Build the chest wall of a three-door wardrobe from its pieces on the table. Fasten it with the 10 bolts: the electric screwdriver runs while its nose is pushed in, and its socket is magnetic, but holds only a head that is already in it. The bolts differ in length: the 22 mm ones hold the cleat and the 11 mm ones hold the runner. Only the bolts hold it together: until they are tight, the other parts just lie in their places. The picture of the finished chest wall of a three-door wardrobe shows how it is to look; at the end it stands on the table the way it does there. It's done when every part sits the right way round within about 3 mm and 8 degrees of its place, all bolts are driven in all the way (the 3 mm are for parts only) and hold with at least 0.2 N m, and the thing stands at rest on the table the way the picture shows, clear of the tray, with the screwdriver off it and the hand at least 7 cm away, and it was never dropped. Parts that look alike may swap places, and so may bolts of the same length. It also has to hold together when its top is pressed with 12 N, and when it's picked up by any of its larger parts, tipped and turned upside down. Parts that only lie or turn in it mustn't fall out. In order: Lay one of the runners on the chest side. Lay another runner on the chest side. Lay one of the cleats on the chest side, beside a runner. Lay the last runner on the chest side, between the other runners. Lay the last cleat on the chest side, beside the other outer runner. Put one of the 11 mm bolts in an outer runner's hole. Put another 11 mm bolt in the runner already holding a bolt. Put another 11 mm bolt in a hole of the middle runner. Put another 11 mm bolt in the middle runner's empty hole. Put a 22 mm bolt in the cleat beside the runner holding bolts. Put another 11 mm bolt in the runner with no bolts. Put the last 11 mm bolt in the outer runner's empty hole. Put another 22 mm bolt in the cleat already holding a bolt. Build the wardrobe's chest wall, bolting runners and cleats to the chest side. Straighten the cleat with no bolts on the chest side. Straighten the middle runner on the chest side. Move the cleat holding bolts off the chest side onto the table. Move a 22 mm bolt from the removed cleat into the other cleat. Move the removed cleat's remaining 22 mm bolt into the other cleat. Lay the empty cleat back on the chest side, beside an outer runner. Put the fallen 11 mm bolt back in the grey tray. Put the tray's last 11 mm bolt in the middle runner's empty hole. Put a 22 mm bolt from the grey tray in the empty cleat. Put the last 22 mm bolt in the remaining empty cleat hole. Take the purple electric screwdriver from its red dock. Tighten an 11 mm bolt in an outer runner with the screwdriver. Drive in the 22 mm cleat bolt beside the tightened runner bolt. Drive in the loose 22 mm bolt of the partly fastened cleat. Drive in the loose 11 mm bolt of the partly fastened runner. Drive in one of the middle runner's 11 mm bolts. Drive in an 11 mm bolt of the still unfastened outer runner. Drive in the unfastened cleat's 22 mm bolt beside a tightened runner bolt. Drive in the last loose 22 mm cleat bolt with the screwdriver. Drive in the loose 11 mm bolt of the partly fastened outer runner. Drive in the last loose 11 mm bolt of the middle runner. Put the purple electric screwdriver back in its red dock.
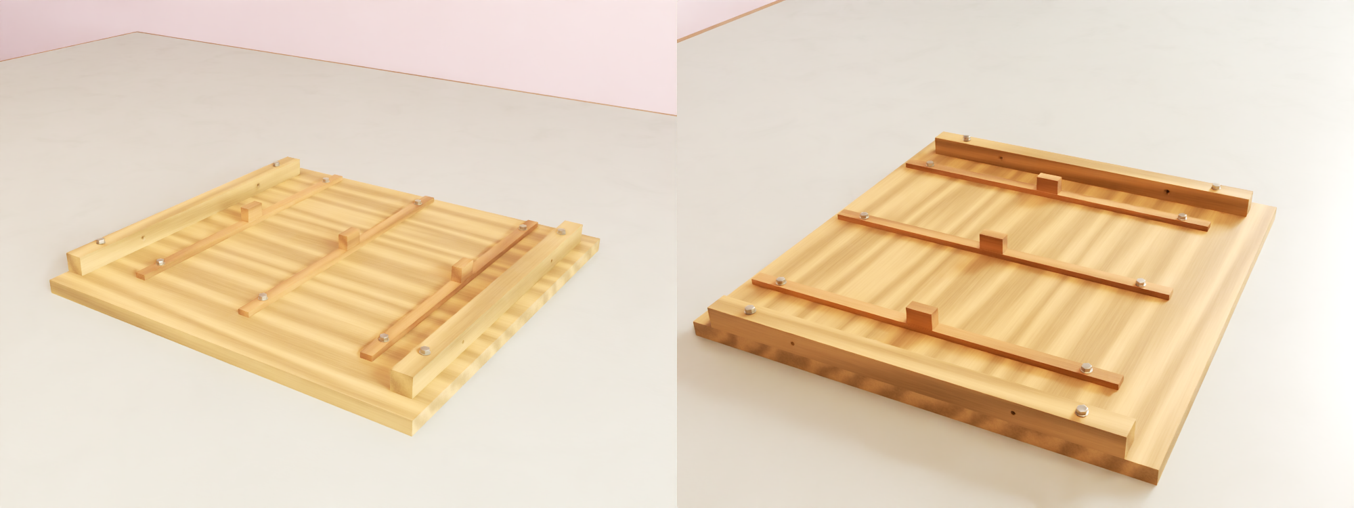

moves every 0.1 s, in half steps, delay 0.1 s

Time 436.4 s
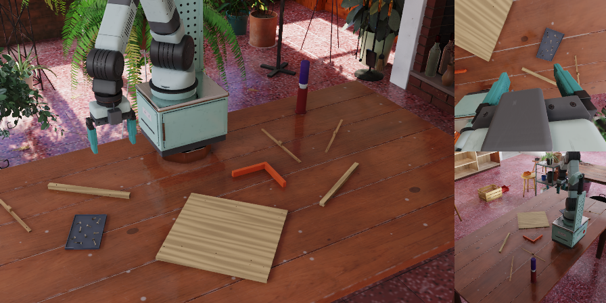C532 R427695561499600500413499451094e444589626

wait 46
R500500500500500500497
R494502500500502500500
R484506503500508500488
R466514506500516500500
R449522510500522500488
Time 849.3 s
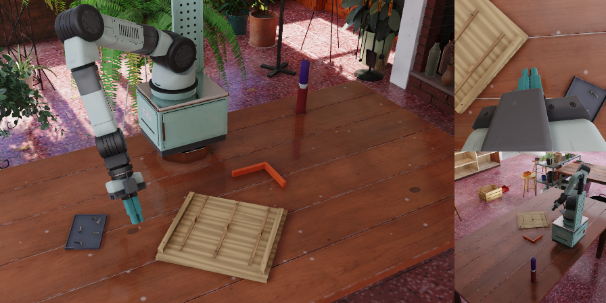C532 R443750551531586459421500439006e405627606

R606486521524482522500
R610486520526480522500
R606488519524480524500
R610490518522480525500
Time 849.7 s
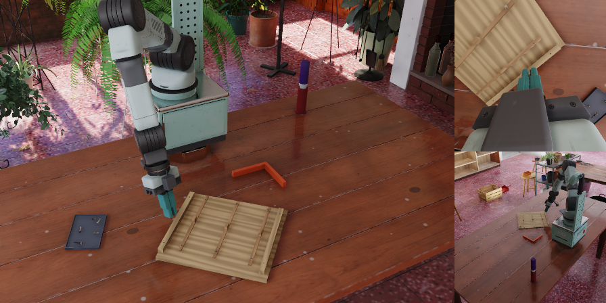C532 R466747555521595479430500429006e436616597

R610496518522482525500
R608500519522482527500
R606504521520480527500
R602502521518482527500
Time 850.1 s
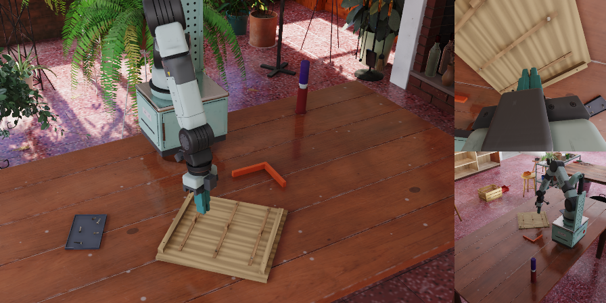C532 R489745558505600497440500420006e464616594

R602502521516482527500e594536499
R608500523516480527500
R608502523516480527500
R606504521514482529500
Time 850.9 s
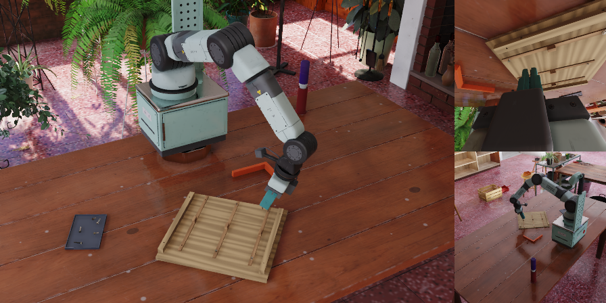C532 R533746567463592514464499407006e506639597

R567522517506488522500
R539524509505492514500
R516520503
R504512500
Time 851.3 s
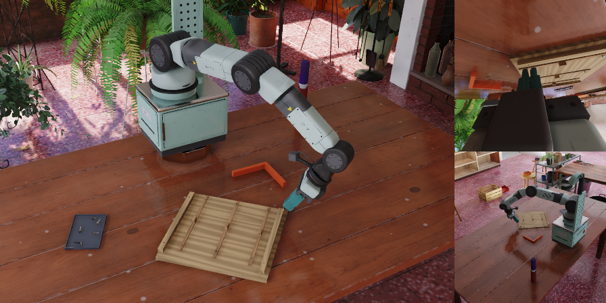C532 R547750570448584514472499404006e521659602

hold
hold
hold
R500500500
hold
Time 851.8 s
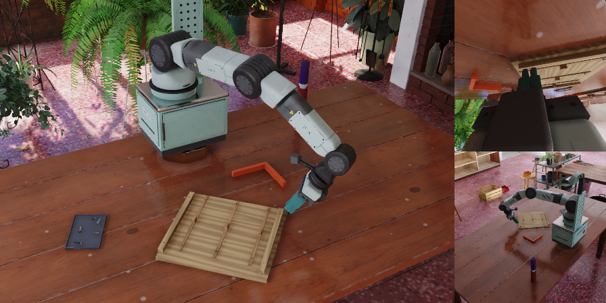C532 R548752570448584514472499404006e521661603

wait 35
R498500500
R494504502
R488506505
R482508507
R482508507
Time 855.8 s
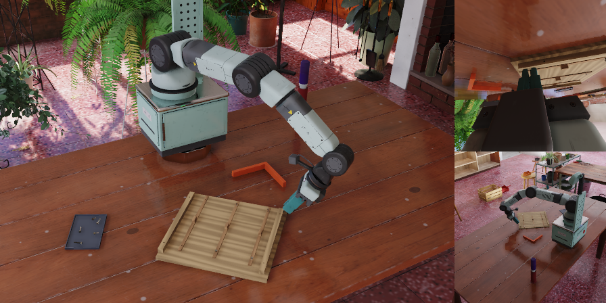C532 R546753571448584514473499404006e521660602

R488510505
R494510502
hold
hold
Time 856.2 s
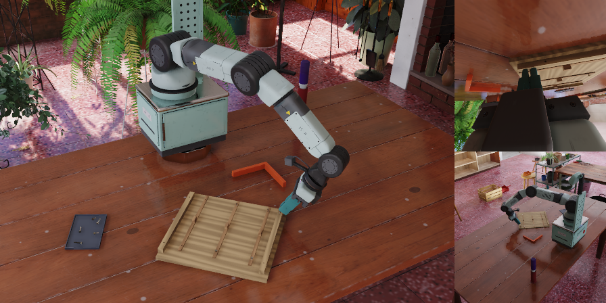C532 R544755572448584514473500404006e520659602

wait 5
R500500500500498500500
R500498500500496500500
R500496502498494500500
R500498502498494500500
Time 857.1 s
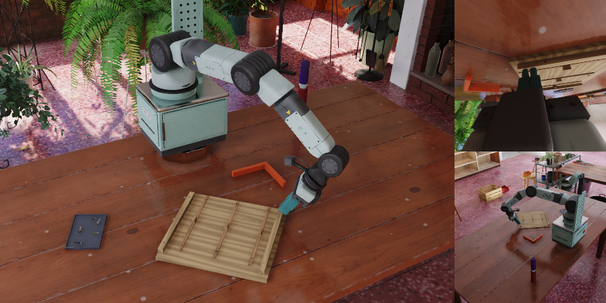C532 R544755572448584513474499403006e520658602

hold
hold
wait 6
R500502500
R500504500
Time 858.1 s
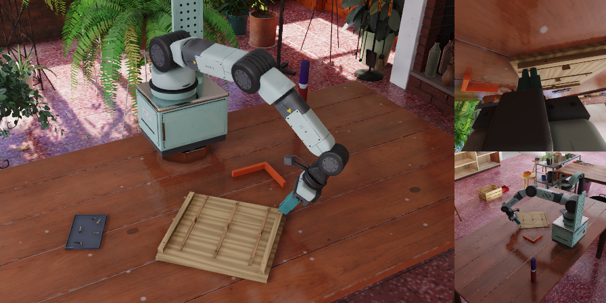C532 R544755572448584512476499403006e520657602

R500506500
hold
R500504500
R500504500
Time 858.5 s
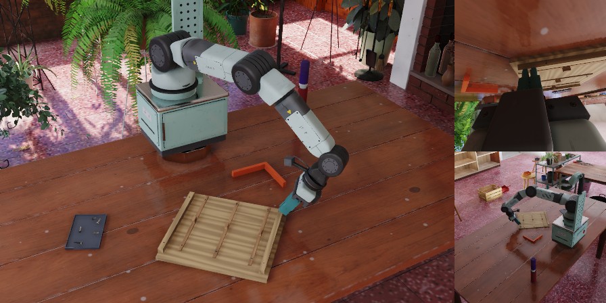C532 R544755572448584512476499403006e520658602

R500504500
R500504500
hold
hold
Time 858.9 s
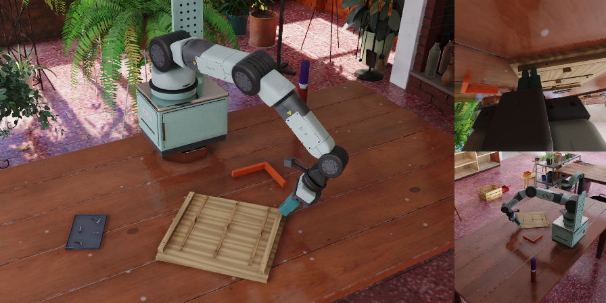C532 R544756572448584512476499403006e520659602

hold
hold
hold
Re511500511
hold
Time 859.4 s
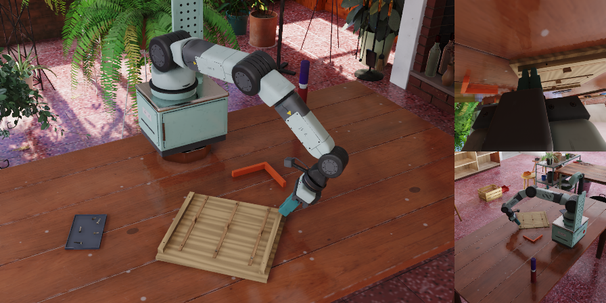C532 R544756572448584512476499403006e520659602

hold
hold
hold
hold
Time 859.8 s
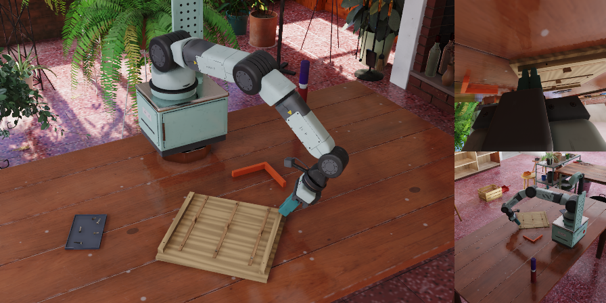C532 R544756572447584512476499403006e521658603

hold
hold
hold
hold
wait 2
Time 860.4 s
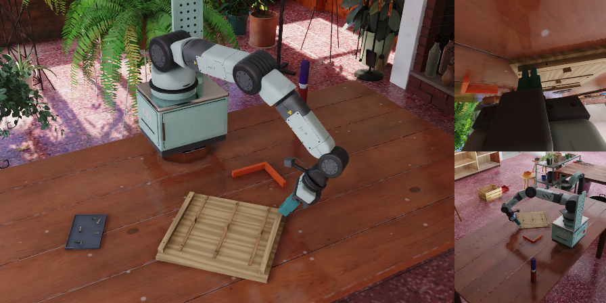C532 R544756572447584512476499403006e521658603

hold
hold
hold
hold
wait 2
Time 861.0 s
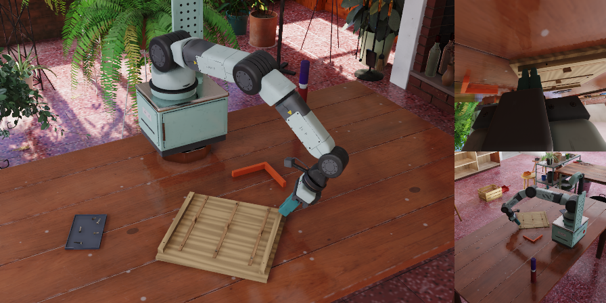C532 R544756572447584512476499403006e521658603

hold
hold
hold
hold
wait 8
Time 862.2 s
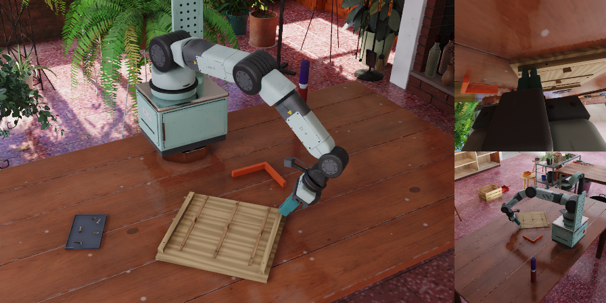C532 R544756572447584512476499403006e521658603

hold
hold
hold
hold
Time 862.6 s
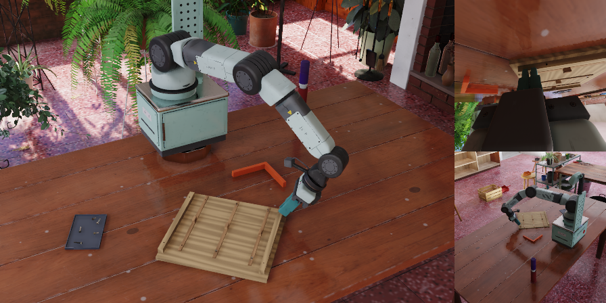C532 R544756572447584512476499403006e521658603

hold
hold
R500500500500500500514
R500500500500500500508
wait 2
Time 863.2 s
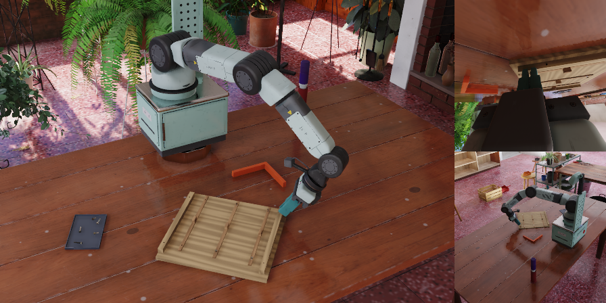C532 R544756572447584512476499403012e521658603

R500498500
R500488500
R496476498
R478464496500496496500e486442501
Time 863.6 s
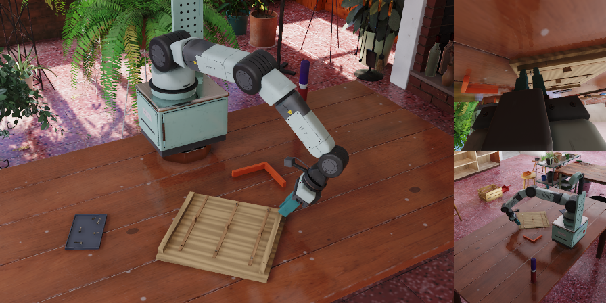C532 R544756572447584512476499403014e521658603

R455458493499492490500
R429464491497490484500
R407474490496486478500
R399484489496484476500
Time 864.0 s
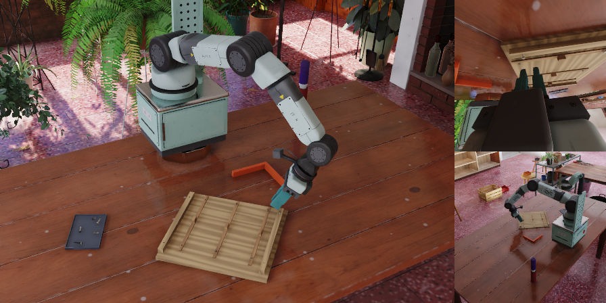C532 R535748571453588508481499402014e515642602

R395488487496484476503
R397492489498484478500
R397490489498484478500
R397490489500484478496
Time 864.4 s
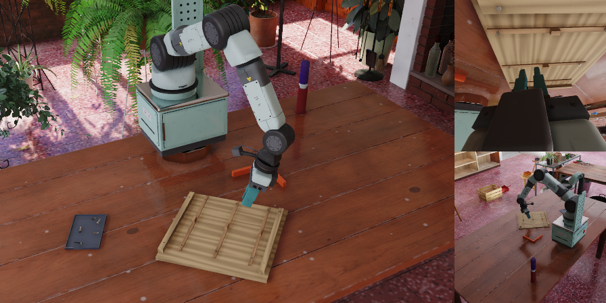C532 R514745569468595501493499400017e498624600

R401492489500484478500
R399496485500484476500
R400500481500484476500
R402502479502484478500
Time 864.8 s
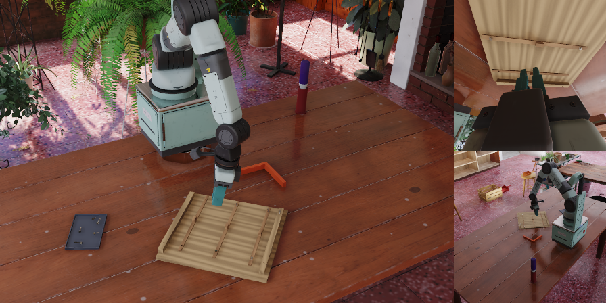C532 R492744566484599498505499400013e477614598

R398504479502484478500
R396508481504486478500
R395510483504486476500
R397510485504484478500
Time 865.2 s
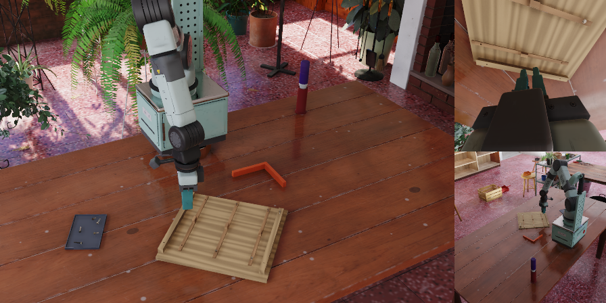C532 R471745562500600500516500401013e449615595

R395510485504484478500
R399514487506484477500
R395518487506484477500
R397520489506484477500
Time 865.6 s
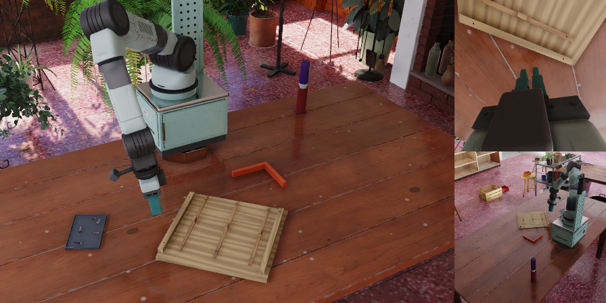C532 R450747559516599505527500404013e417624599

R401520489506484477500
R399520487508484477500
R399518487509484479500
R409516488509486481500
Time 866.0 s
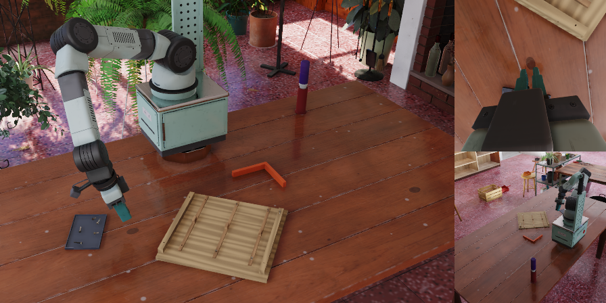C532 R428751557531594513538500408013e395641607

R423514489507488485500
R443512492505492490500
R470506496504496494500
R488502499
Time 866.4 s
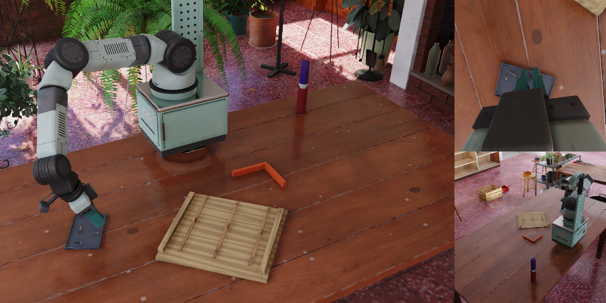C532 R412754555540589521546500411013e389654609

R496500500
hold
R500500500
hold
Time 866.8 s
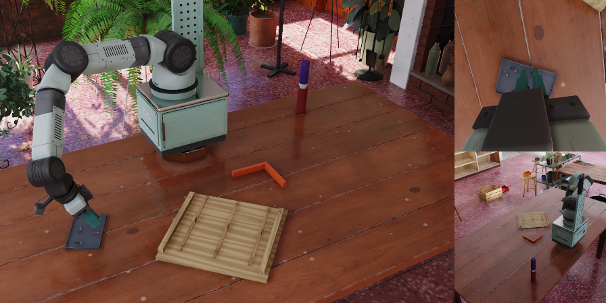C532 R410754555541589522546500411013e389656609

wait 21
R500502500500498498500
R500504500502498494500
R500506498505500488500
R498510498509500483500
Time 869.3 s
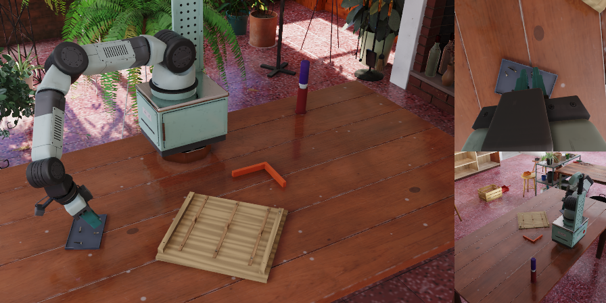C532 R410755555542588523547500412013e388657609

R498514498512500477500
R498516498516500471500
R498516498516500471500
R498518500514500473500
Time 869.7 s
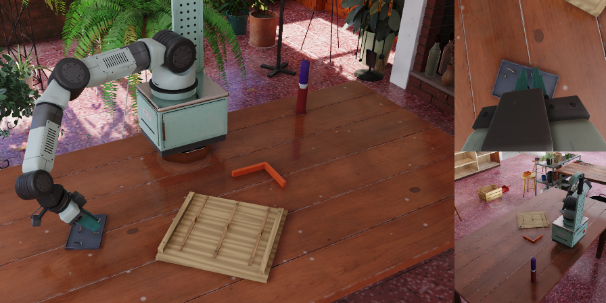C532 R410757554556578529547500412013e390670606

R502516502511500479500
R506514504507500487500
R506512502
R502512500
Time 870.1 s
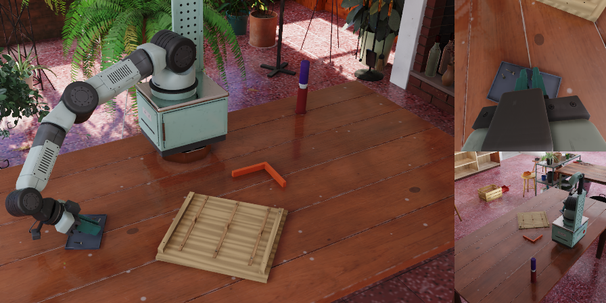C532 R410760554567566535547500412013e395684602

R500508498
hold
R500504500500500500500
R500504502500500500487
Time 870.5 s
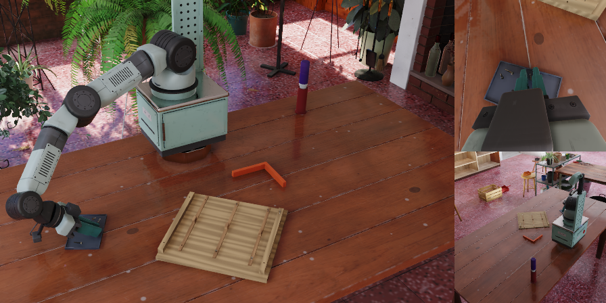C532 R410762554567565536547500412013e397686601

hold
hold
hold
R502504500
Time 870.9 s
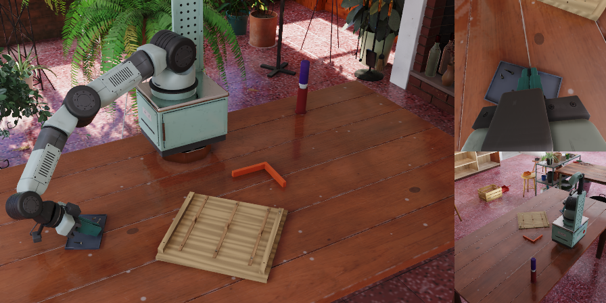C532 R410762554567565536547500412006e397686601

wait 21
R500496500
R500484500
R510470497498502506500
R528464492493508515500
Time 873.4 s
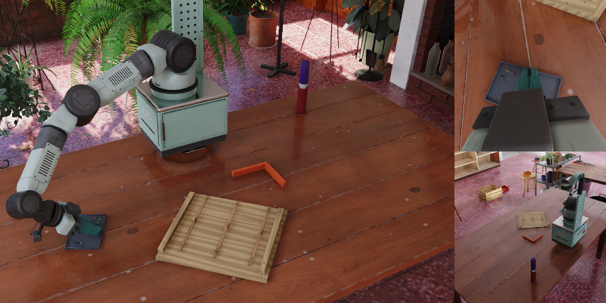C532 R410760554567565536547500412006e396685601

R543464489490514523500e458402533
R553468488488518527500
R557476488486520529500
R559484488486520531500
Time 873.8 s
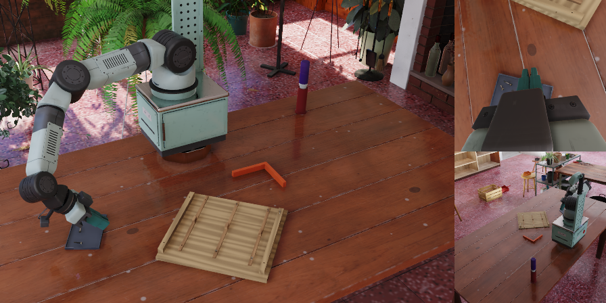C532 R418754552559576526539501408006e389667607

R559488488488520531500
R559492486490520533500
R561494486492520533500
R563494486492520533500
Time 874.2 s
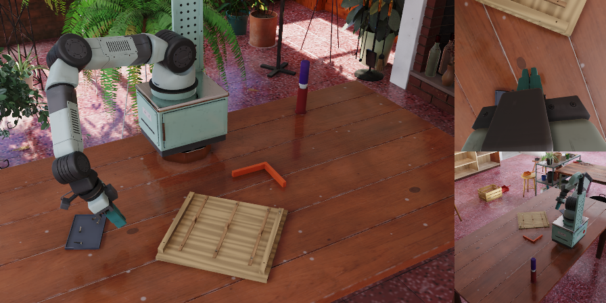C532 R431751550543590511526500403006e393648606

R561496486494520534500
R561498484496520534500
R555502484496518534500
R555504484498518534500
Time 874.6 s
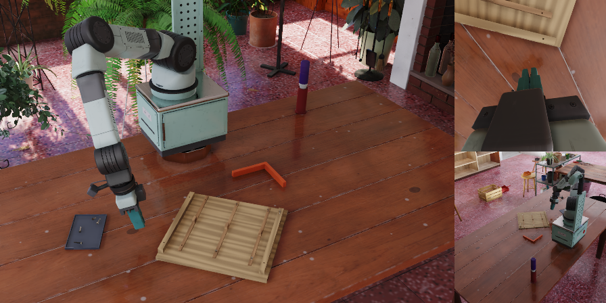C532 R444750546521598502511500401006e413633597

R557504484498520534500
R557504484500520534500
R557504484500520534500
R561506486502520534500
